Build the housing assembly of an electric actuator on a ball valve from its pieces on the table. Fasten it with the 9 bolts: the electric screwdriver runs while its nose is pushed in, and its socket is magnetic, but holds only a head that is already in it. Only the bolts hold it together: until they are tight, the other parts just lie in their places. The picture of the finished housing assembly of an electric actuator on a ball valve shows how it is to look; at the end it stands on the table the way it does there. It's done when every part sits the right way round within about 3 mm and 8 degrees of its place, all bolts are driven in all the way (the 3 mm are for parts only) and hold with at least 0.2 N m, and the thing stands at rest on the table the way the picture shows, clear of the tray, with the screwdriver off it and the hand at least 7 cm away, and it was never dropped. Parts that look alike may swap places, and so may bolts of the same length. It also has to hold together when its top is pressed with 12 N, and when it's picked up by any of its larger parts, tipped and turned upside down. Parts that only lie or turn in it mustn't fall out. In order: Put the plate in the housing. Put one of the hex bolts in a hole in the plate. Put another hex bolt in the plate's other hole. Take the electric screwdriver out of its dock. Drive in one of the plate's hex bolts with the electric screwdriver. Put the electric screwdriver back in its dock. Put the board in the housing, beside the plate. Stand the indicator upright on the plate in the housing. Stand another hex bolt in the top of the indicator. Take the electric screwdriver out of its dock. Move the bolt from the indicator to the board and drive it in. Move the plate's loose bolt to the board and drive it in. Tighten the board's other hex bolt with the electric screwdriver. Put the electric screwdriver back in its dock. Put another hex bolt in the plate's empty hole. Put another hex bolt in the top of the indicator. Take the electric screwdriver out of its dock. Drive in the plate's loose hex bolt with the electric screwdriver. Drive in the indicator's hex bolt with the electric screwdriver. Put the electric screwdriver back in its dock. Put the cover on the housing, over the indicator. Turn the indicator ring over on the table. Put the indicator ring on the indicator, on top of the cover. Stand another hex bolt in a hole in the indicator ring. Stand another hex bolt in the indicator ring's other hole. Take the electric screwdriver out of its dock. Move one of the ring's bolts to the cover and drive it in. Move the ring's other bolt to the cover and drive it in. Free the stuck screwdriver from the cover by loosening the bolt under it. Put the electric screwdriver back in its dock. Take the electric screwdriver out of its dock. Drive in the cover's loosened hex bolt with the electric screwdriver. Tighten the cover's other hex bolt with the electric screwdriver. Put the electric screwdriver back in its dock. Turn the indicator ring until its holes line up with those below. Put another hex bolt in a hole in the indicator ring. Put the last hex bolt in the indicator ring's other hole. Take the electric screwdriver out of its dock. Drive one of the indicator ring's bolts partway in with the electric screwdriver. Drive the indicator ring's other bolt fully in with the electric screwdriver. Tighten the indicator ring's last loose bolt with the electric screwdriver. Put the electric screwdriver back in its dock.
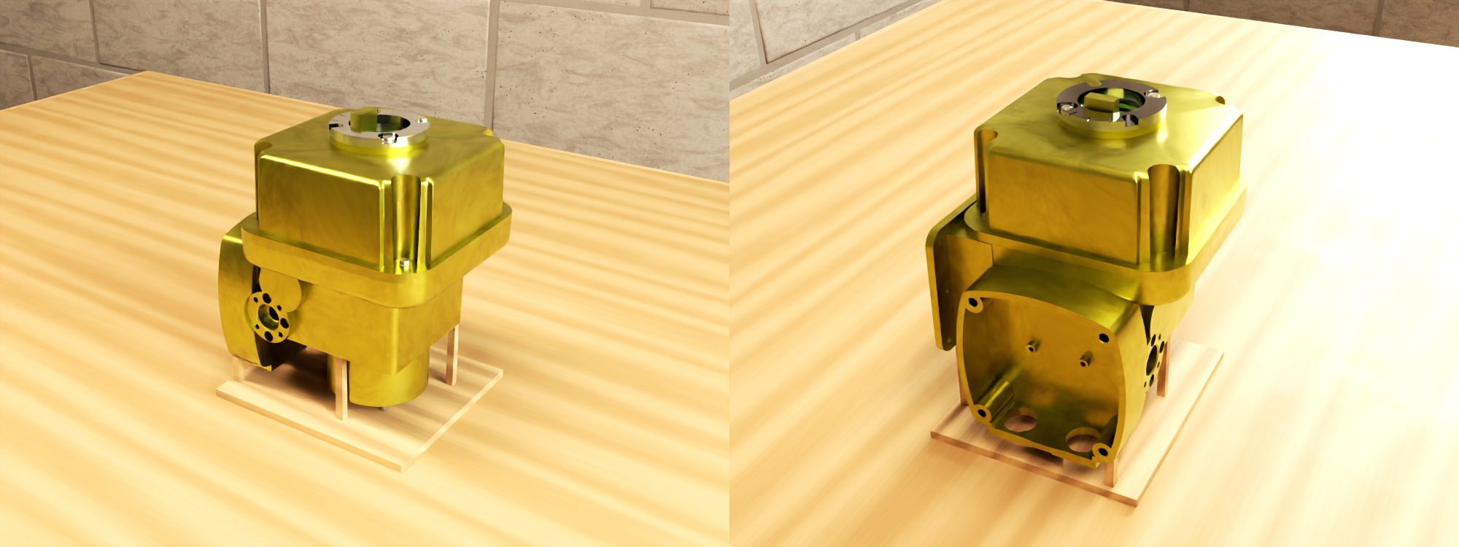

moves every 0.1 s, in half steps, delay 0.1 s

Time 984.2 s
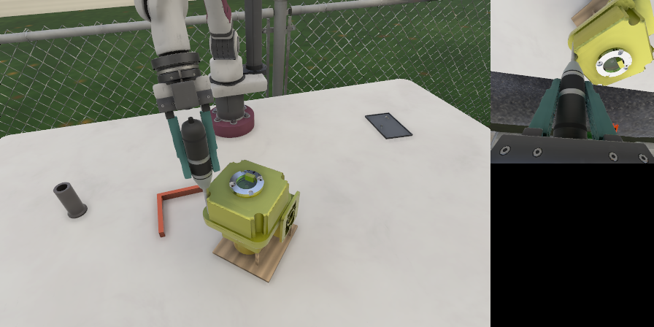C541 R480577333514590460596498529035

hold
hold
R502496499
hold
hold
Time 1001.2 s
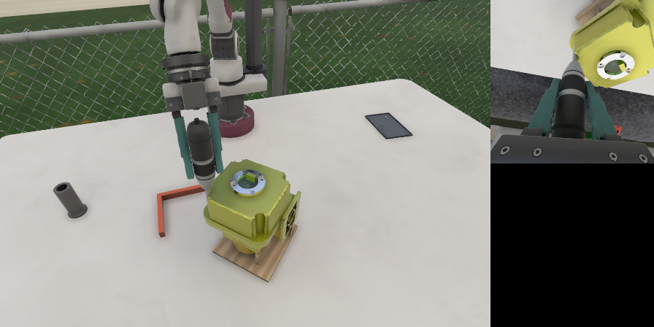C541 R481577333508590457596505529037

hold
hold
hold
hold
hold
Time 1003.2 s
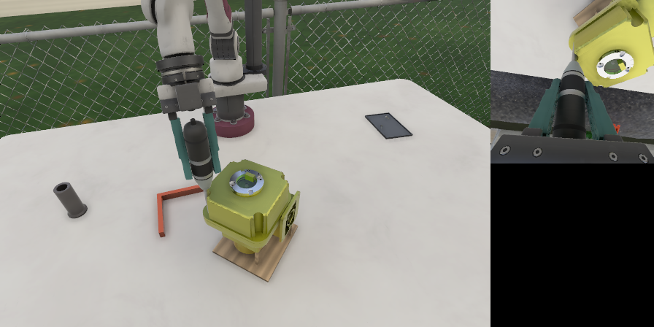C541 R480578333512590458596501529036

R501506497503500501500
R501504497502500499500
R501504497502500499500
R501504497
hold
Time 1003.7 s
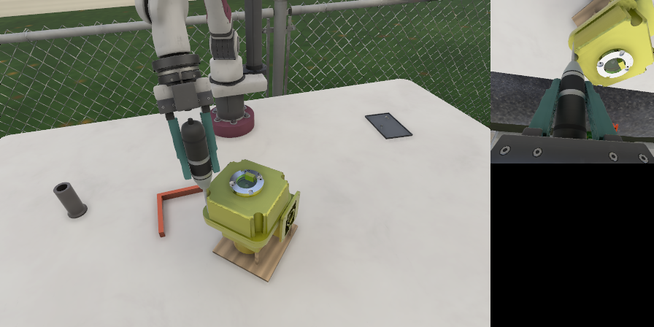C541 R479577333514590459596498529035

hold
hold
hold
hold
hold
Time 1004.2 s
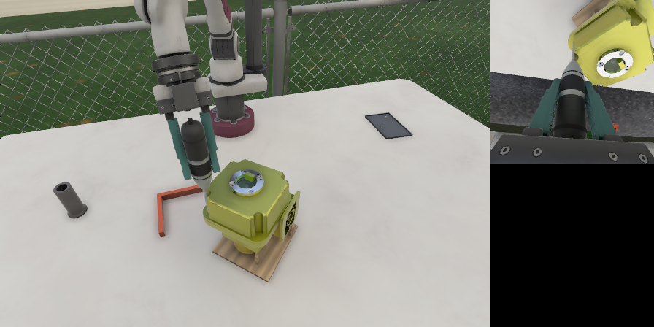C541 R479577333514590460596498529035

R501504497500500500500
hold
R499502498
hold
R499500498
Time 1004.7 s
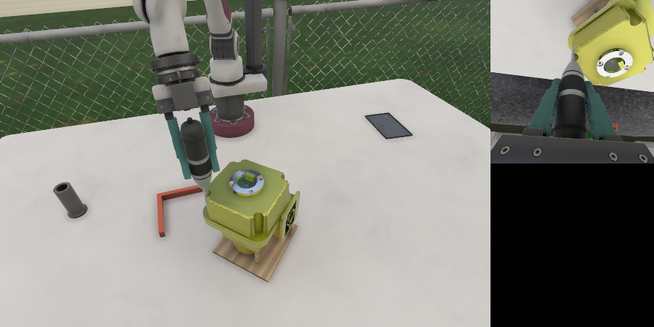C541 R479577333515590460596497529035

R501500497
R501500497
R501500497500500500500
hold
hold
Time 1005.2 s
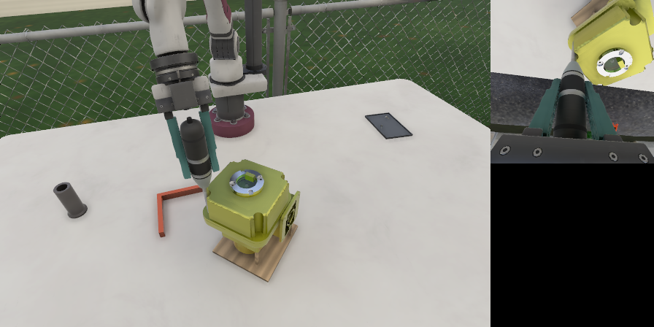C541 R479577333515590460596497529035

hold
hold
hold
hold
hold
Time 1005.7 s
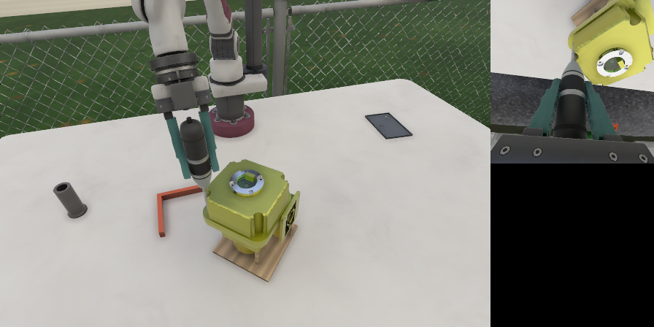C541 R479577333515590460596497529035

hold
hold
hold
hold
hold
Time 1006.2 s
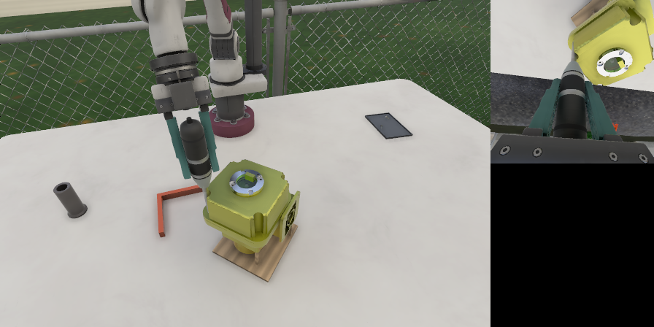C541 R479577333515590460596497529035

hold
hold
hold
hold
hold
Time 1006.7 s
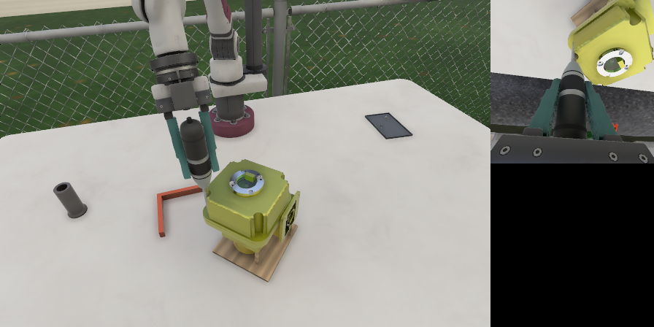C541 R479577333515590460596497529035

hold
hold
hold
hold
hold
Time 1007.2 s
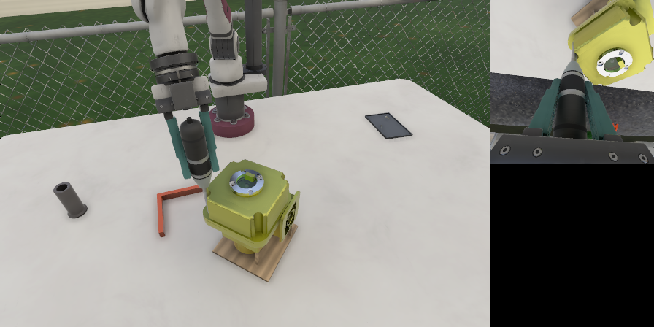C541 R479577333515590460596497529035

hold
hold
hold
hold
hold
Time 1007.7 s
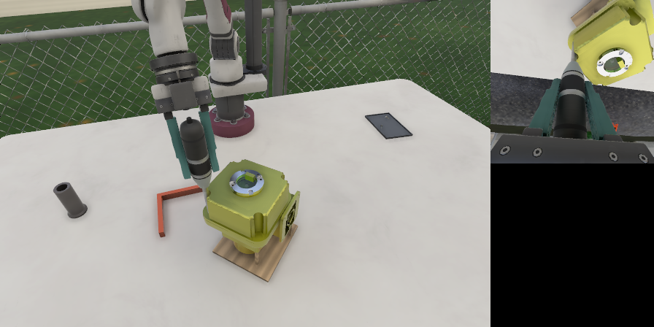C541 R479577333515591460596497529035

hold
hold
hold
hold
hold
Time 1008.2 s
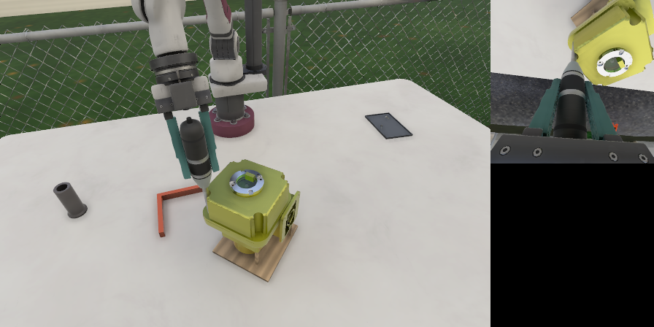C541 R479577333515590460596497529035

hold
hold
hold
hold
hold
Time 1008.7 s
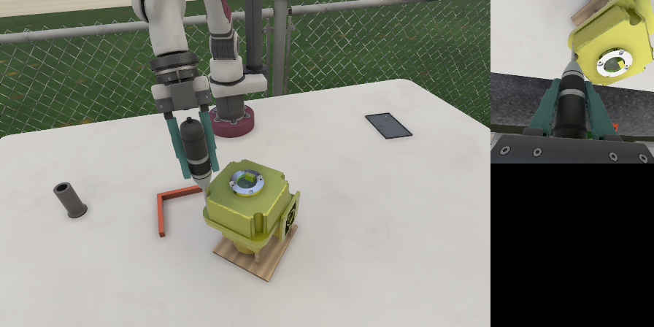C541 R479577333515590460596497529035

hold
hold
hold
hold
hold
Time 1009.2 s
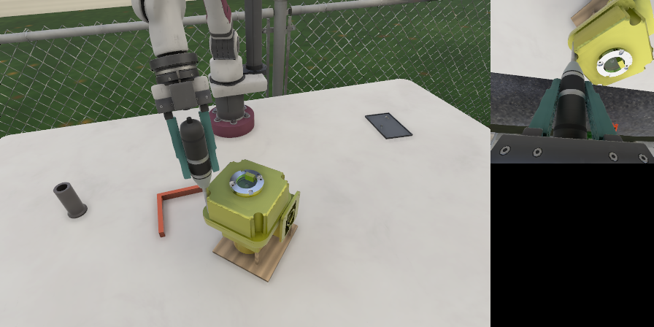C541 R479577333515591460596497529035

hold
hold
hold
hold
hold
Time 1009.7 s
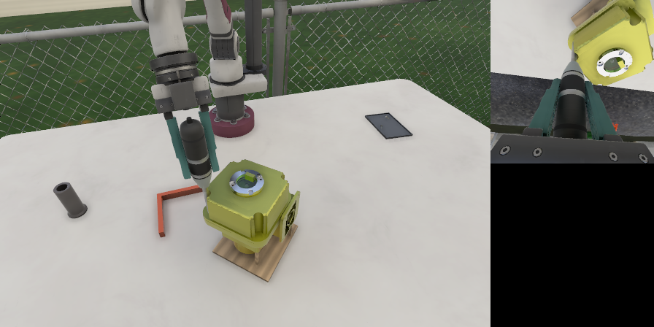C541 R479577333515590460596497529035

hold
hold
hold
hold
hold
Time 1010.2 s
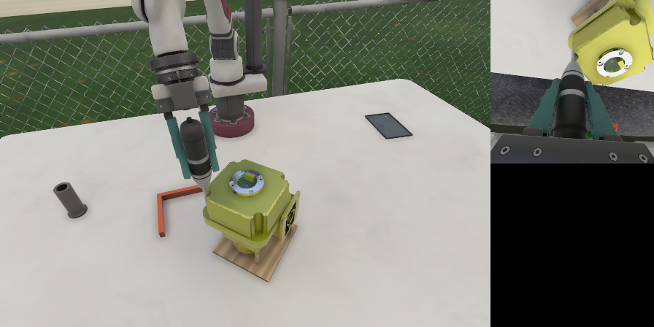C541 R479577333515591460596497529035

hold
hold
hold
hold
hold
